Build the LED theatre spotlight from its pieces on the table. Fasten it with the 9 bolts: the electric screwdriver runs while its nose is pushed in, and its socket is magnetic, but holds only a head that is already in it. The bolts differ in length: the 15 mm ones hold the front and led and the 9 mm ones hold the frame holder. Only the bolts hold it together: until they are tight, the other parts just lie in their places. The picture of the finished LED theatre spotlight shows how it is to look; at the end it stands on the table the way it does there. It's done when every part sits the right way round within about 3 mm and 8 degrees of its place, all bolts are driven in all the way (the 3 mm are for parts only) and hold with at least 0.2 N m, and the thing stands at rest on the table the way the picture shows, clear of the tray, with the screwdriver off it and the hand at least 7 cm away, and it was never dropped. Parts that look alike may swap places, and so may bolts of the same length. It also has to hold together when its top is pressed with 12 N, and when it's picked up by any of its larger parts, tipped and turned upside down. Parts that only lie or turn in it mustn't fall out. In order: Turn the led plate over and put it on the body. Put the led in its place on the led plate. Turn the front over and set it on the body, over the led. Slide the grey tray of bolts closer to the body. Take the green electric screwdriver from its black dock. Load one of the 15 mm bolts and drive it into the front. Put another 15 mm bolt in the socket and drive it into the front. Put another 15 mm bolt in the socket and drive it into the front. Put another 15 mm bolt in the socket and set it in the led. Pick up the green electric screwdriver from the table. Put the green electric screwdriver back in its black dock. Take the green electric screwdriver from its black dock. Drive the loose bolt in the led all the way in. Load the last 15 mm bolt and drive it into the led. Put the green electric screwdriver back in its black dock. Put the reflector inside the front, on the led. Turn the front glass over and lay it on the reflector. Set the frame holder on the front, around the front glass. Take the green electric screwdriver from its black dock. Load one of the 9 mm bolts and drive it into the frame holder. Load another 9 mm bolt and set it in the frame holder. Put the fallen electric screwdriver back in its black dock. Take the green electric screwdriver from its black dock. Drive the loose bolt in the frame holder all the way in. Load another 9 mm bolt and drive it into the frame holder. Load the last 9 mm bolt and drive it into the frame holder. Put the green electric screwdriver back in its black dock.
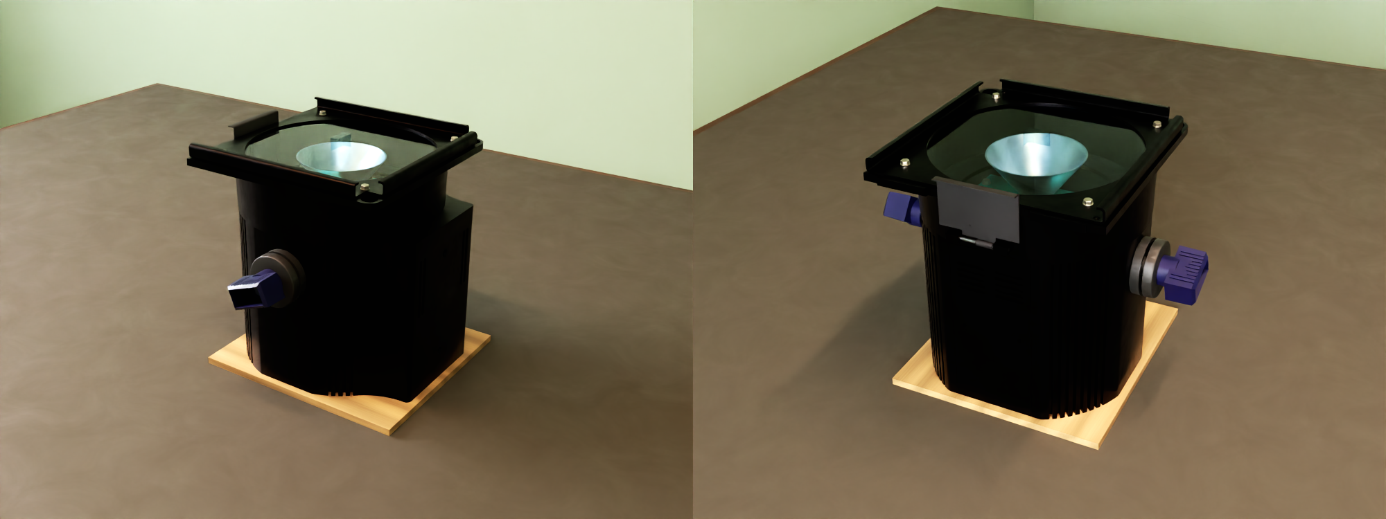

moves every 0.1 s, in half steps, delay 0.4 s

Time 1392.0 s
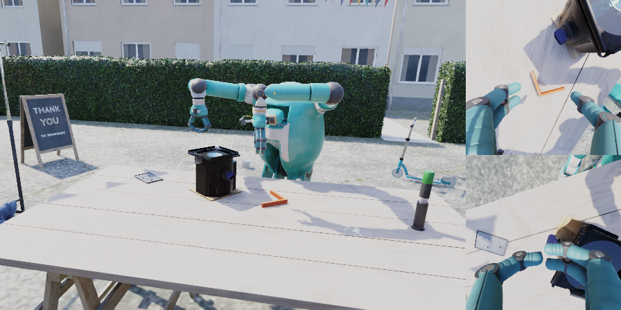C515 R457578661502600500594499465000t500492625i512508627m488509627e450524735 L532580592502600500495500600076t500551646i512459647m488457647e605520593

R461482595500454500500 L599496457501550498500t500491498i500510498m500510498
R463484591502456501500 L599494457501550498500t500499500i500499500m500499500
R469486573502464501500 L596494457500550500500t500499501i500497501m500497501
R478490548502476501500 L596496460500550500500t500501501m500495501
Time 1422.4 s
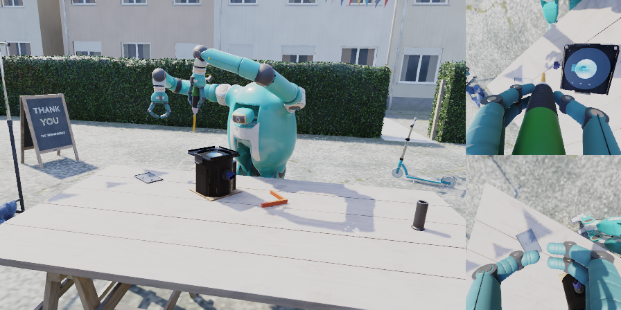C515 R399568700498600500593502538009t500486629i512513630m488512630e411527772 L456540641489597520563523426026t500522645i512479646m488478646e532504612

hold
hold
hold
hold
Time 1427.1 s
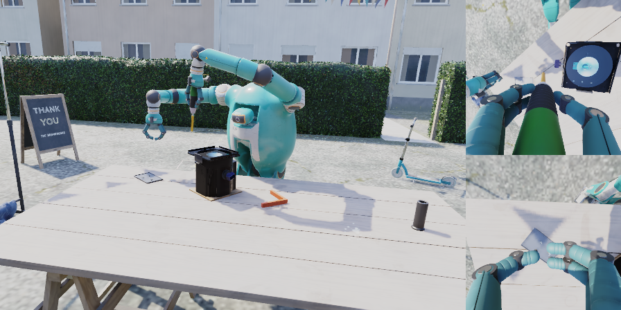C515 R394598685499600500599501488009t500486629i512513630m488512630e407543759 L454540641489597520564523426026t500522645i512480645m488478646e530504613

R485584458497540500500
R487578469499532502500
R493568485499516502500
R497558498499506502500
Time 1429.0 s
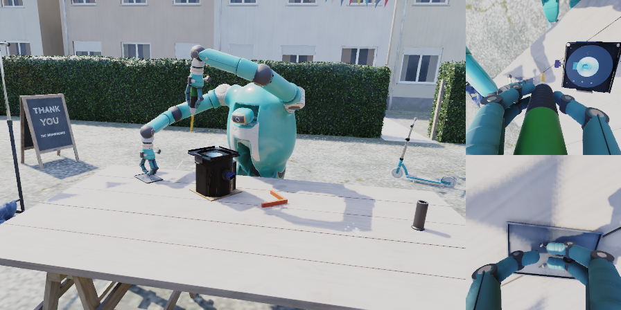C515 R389640669499600500580500440009t500486629i512513630m488512630e413567739 L454540641489597520564523426026t500522645i512480645m488478645e530504613

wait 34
R502502501
R500508500500496500500
R500516500501494498500
R500516500
R500514500500498500500
R500510500
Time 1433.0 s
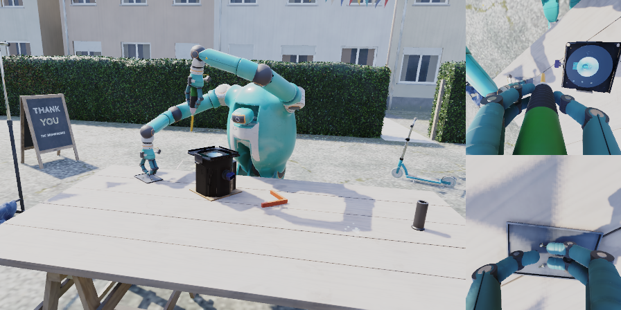C515 R389640669499600500580500440009t500486629i512513630m488512630e413567739 L454540641489597520564523426026t500522645i512480646m488478645e530504613

R500508500
R500504500
hold
hold
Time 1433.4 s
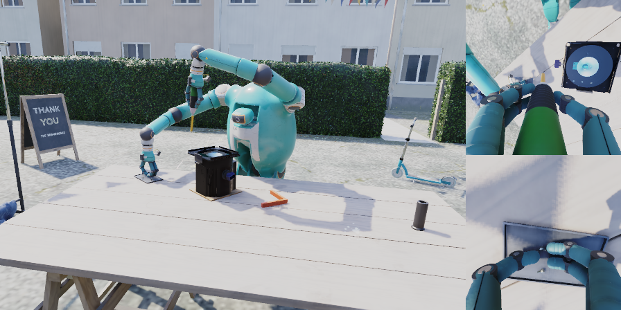C515 R389643669500600500581500442009t500486629i512513630m488512630e414569737 L454540641489597520564523426026t500522645i512480646m488478645e530504613

Rt500503500i500499500m500499500
R500506500t500504498i500497499m500497499
Rt500505497i500496498m500496498
Rt500504498i500497499m500497499
hold
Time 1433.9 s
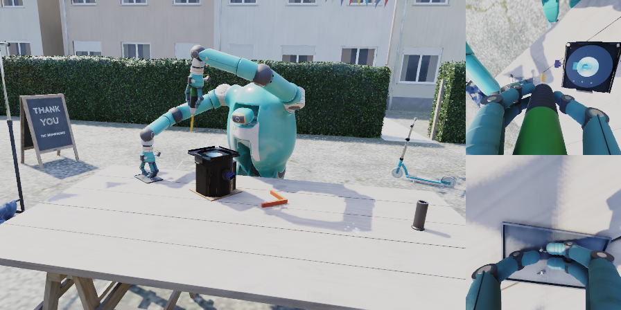C515 R389644669500600500582500442009t500486629i512513630m488512630e414569737 L454540641489597520564523426026t500522645i512480646m488478645e530504613

Ri500499500m500499500
R500500500t500501500i500499500m500499500 L500498500
Rt500501500i500499500m500499500
Rt500501500i500498500m500499500
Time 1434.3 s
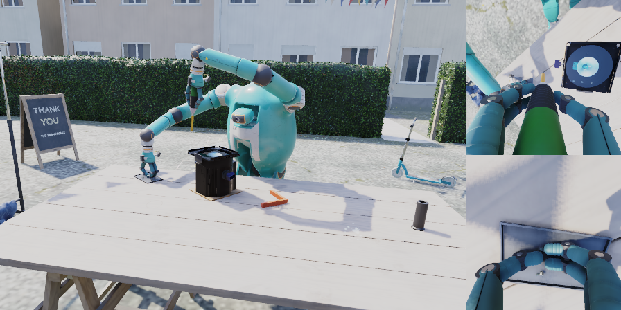C515 R389644669500600500582500442000t500492627i512509628m488509628e414569737 L454540641489597520564523426026t500522645i512480646m488478645e530504613

Rt500502500m500499501
Rm500499501
Rm500498500
Rt500501500i500499500
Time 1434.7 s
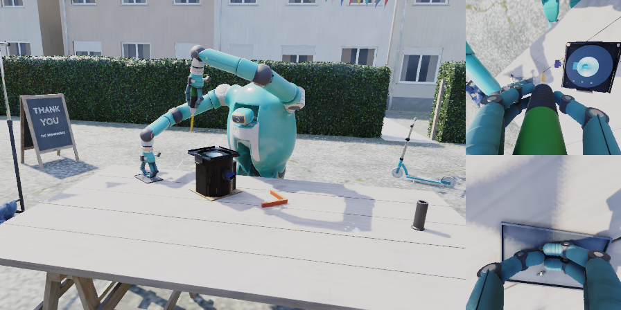C515 R389644669500600500582500442000t500493627i512508628m488508628e414569737 L453540641489597520564523426026t500522645i512480646m488478645e530504613

Rt500501500i500498500m500498500
Lm500516494
Rt500500501i500499501m500500501
Ri500500501
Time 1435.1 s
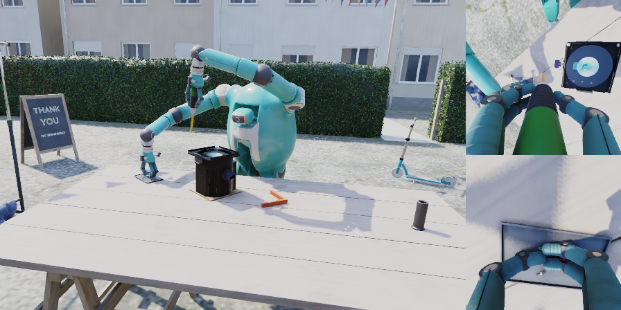C515 R389644669500600500582500442000t500494627i512507628m488506628e414569737 L454540641489597520564523426026t500522645i512480646m488478645e530504613

hold
Rt500501500
hold
hold
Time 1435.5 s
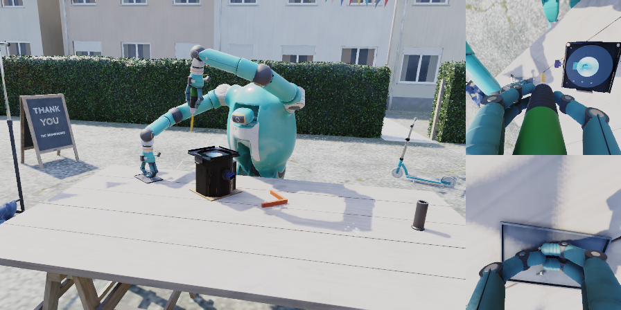C515 R389644669500600500582500442000t500494627i512505629m488505629e414569737 L454540641489597520564523426026t500522645i512480646m488478645e530504613

Ri500499500m500499500
hold
hold
hold
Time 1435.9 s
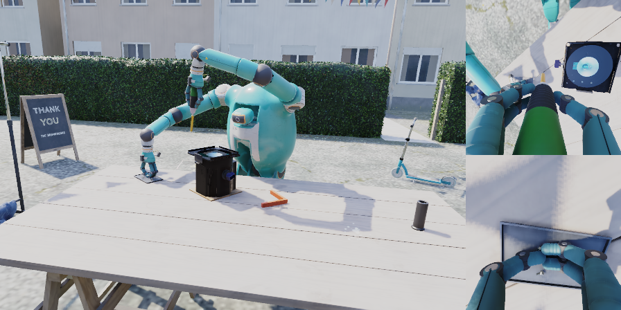C515 R389644669500600500582500442000t500495628i512506629m488506629e414569737 L454540641489597520564523426026t500522645i512480646m488478645e530504613

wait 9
R499502502
hold
hold
hold
hold
hold
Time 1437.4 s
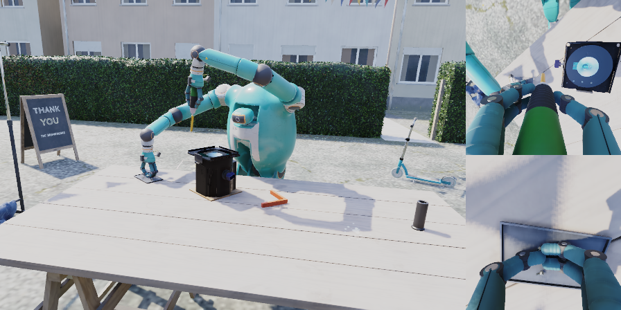C515 R389644669500600500582500442000t500495628i512505629m488505629e414569737 L454540641489597520564523426026t500522645i512480646m488478645e530504613

hold
hold
hold
hold
Rt500501499
hold
hold
Rm500500501
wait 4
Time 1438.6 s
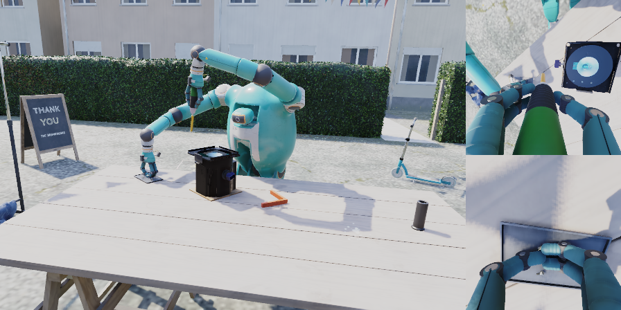C515 R389644669500600500582500442000t500495628i512505629m488505629e414569737 L454540641489597520564523426026t500522645i512480646m488478645e530504613

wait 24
Rm500499500
hold
hold
hold
hold
hold
Ri500500501
hold
hold
hold
hold
hold
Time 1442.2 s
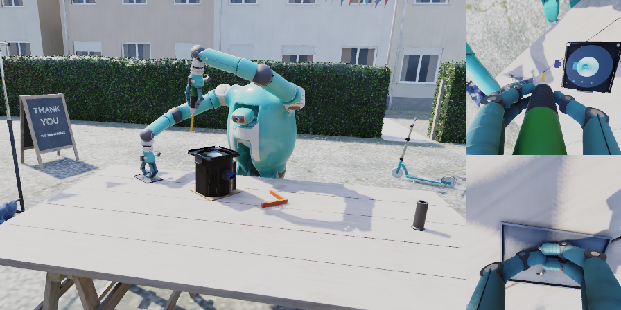C515 R389644669500600500582500442000t500495628i512505629m488505629e414569737 L454540641489597520564523426026t500522645i512480646m488478645e530504613

R500496500
R502486501497506498500
R508468499489524492500i500499500
R516454499481544485500
R524446497476562476500
R531444497472574466500
R538448497474576460500
